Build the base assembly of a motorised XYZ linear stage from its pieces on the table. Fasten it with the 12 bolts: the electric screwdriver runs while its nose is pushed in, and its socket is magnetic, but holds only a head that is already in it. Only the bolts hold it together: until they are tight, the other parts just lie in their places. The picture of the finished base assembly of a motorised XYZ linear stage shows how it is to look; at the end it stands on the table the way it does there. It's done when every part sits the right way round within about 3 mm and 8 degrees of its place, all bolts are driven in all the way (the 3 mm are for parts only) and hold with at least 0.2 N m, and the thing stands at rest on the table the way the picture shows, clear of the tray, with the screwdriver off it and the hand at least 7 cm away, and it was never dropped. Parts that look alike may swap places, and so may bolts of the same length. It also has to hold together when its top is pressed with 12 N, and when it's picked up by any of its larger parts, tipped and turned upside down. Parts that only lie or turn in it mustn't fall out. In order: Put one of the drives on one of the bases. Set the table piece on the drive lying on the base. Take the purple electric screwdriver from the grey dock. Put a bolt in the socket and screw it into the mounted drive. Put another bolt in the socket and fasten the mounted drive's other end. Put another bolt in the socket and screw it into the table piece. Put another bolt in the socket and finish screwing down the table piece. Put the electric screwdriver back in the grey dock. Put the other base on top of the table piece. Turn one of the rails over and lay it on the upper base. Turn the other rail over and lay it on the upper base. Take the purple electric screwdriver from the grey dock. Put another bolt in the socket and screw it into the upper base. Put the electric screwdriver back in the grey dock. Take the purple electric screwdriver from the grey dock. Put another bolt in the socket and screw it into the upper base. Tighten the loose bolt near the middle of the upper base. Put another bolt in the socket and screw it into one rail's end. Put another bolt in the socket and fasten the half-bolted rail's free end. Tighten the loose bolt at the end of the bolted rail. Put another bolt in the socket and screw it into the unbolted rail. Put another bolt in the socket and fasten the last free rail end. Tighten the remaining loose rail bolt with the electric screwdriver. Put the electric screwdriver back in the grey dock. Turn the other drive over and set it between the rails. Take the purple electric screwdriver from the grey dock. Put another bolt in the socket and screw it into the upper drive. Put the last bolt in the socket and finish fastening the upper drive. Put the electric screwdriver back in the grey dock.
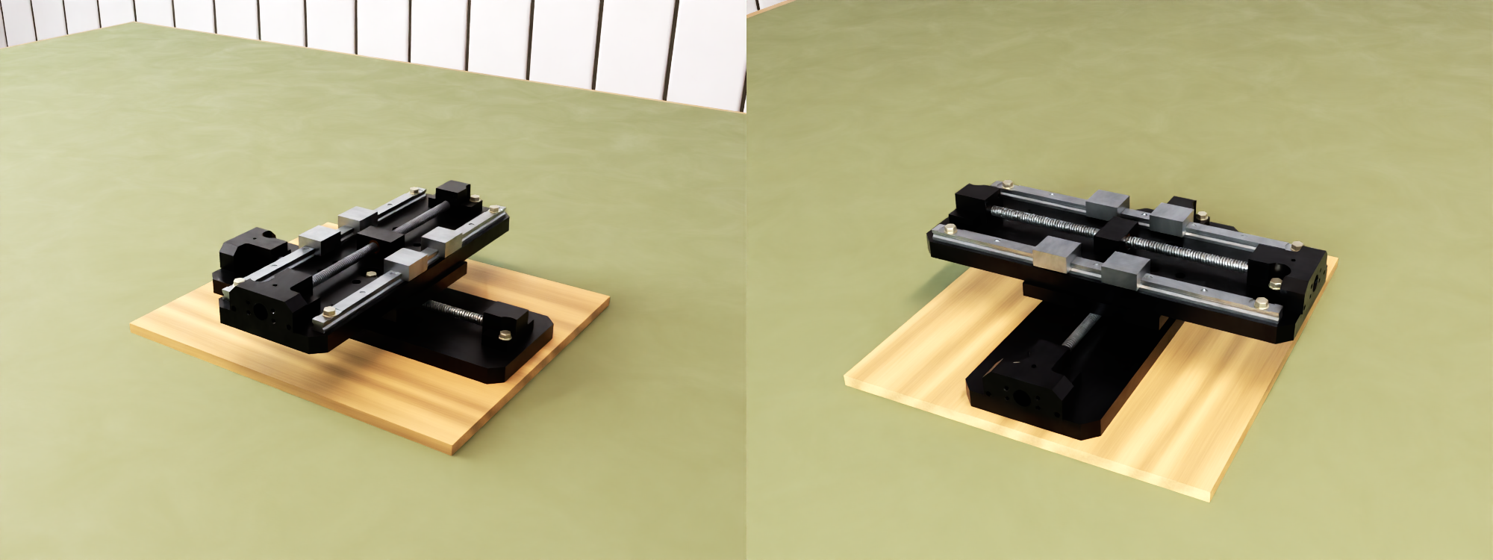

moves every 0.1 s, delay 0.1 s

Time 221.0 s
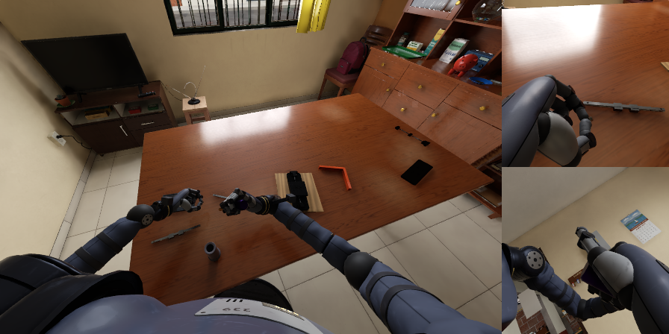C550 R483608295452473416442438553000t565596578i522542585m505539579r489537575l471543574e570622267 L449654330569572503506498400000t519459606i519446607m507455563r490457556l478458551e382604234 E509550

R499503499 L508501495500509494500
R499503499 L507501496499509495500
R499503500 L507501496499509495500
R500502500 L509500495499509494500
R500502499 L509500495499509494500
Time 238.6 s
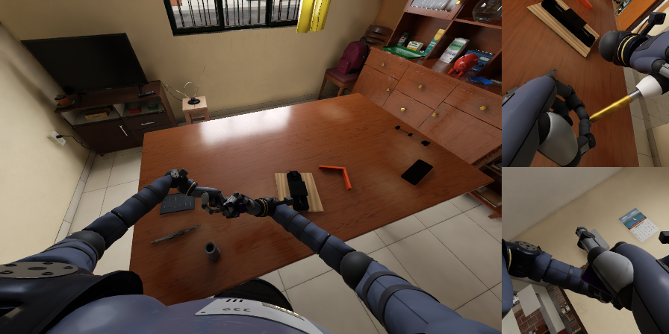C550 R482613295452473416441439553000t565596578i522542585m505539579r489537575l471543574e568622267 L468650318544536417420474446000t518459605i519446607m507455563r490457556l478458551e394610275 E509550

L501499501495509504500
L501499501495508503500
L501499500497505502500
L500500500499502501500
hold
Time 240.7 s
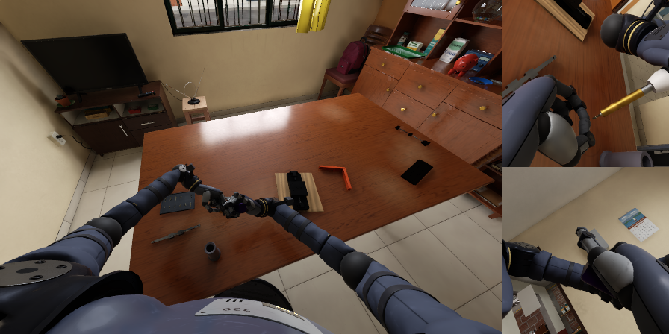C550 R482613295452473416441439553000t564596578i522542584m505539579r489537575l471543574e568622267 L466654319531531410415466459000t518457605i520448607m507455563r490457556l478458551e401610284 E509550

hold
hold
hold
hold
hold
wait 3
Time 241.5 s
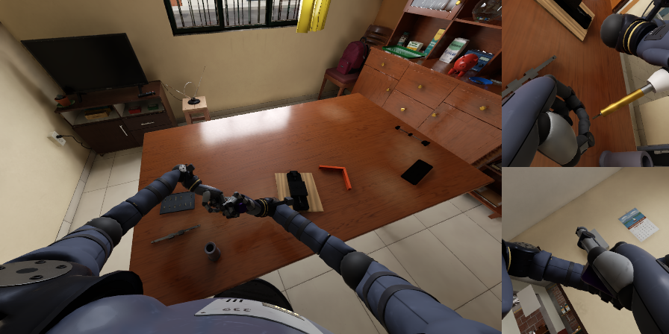C550 R482613295452473416441439553000t564596578i522542584m505539579r489537575l471543574e568622267 L466654319531531410415466459000t518457605i519448607m507455563r490457556l478458551e401610284 E509550

hold
hold
hold
hold
hold
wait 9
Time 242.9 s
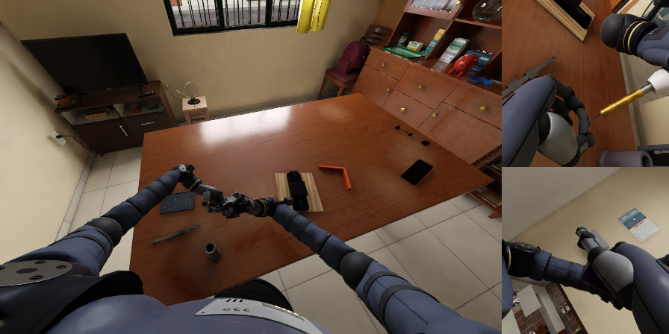C550 R482613295452473416441439553000t564596578i522542584m505539579r489537575l471543574e568622267 L466654319531531410415466459000t518457605i519448607m507455563r490457556l478458551e401610284 E509550

hold
hold
hold
hold
hold
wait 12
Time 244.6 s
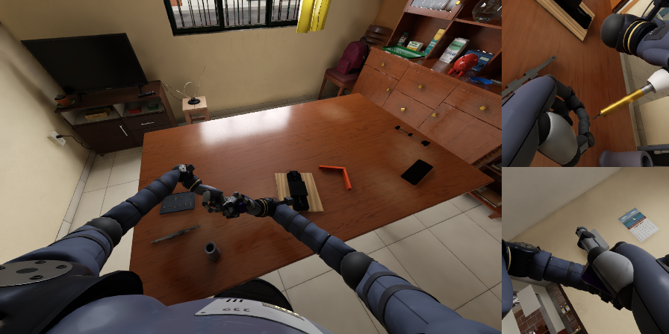C550 R482613295452473416441439553000t564596578i522542584m505539579r489537575l471543574e568622267 L466654319531531410415466459000t518457605i519448607m507455563r490457556l478458551e401610284 E509550

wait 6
R506492500500501500500
R517479500500503499500
R526479509498507497500 L502498506498497501500
R530490525496512495500 L505495518494492503500
R530499537495515494500 L515492528491487506500t501496498i501504497
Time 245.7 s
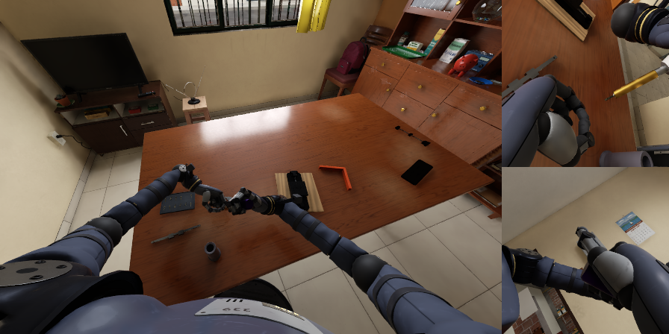C550 R488607297448473419443441557000t564596578i522542584m505539579r489537575l471543574e576621265 L466653320532530410416465458000t518457605i519448607m507455563r490457556l478458551e402610284 E509550

R529502540495516494500 L528491530489484508500i501505497
R528502539494516494500 L537491528490483508500i501504497m500500501r500500501
R528502539494516495500 L541492527492482509500t500500499i500501499m500500502r500502503l500500502
R528502539494516495500 L543492527496482511500t500505501i500496500m500501506r500501505l501502507
R528503539493516495500 L544494527499483512500t500507501i499494500m500501510r500502505l500501505
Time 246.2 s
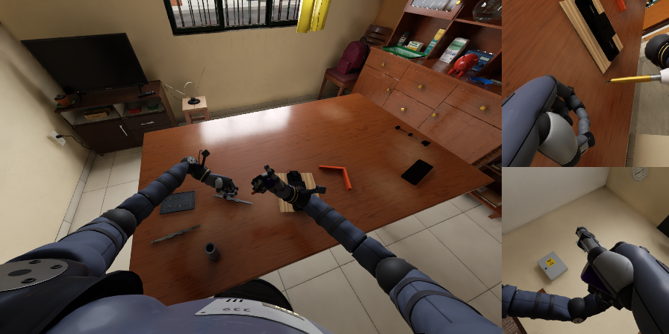C550 R503607318424472441457454577000t564596578i522542584m505539579r489537575l471543574e588618263 L481649336553520418436447445000t518457605i519447607m507455563r490458557l478458552e409610290 E509550

R527503539493516496500 L543495527503483512500t500507501i499494500l500501503
R526503538493516496500 L543496525506484512500r500500502l500500502
R525503538493516496500e505498498 L541496524510484512500t500503500i500498500m499500502r500500502
R525503539493516497500 L541497523513484513500r500500502
R524503538492516498500 L540500522516484512500r500500502l500500501
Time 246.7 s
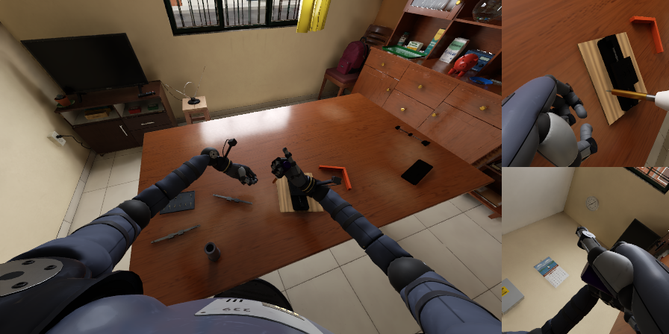C550 R515609339410473467476466591000t564597578i522542584m505539579r489537575l471543574e593615262 L503647349568535436464439429002t518465606i518441607m507456573r490459562l478460558e417609297 E509550

R524503538492516498500 L539504522518485511500r500500502
R525503538492516498500 L537508521519486509500l500501501
R524502540492516498500 L536510521520486508500
R524502540491516499500 L534512519521486507500
R525503539491516500500 L532513516522486506500
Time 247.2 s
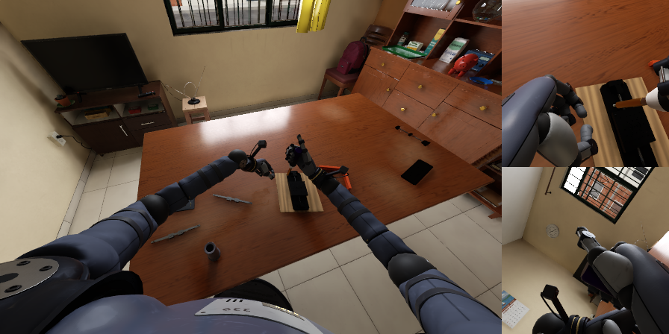C550 R528611361404474498503481598000t564597578i522542584m505539579r489537575l471543574e593614265 L524650363571564470497461408003t518466606i518440607m506456574r490459565l478461559e430610300 E509550

R525506536492516500500 L529515513520487506500e539515487
R523507533493515500500 L526515512518489505500
R516510524494511500500 L519515509514492504500
R507512512 L509515504507495502500
R501510503 L501512500
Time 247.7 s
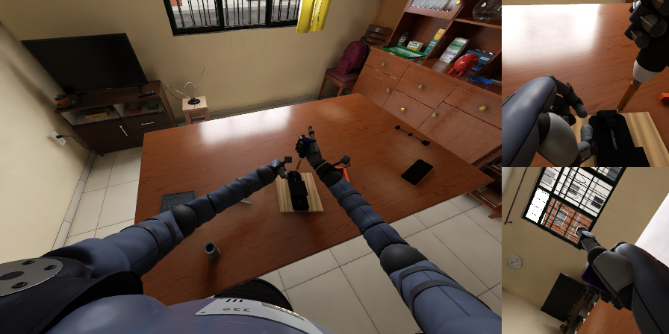C550 R542615383408475530532496595000t564597578i522542584m505539579r489537575l471543574e589613270 L540657373566574512520497402003t518466606i518440607m506456574r490459565l478461559e449616295 E509550

R498504500 L498505499501499501500
R499500500500501499500
L500500499
hold
hold
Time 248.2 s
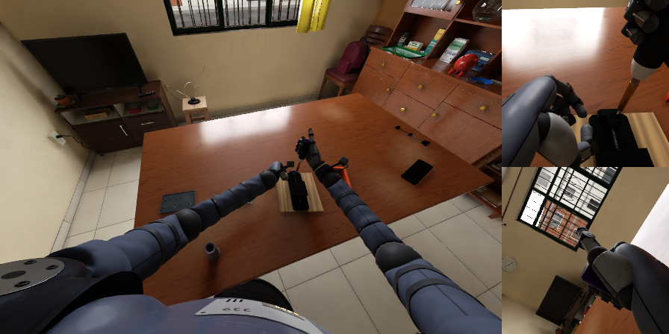C550 R542618384408476531533496594000t564597578i522542584m505539579r489537575l471543574e587613270 L541660374565574515523500403003t518466606i518440607m506456574r490459565l478461559e451617293 E509550

hold
hold
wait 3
R499500499499500499500
hold
R500499500
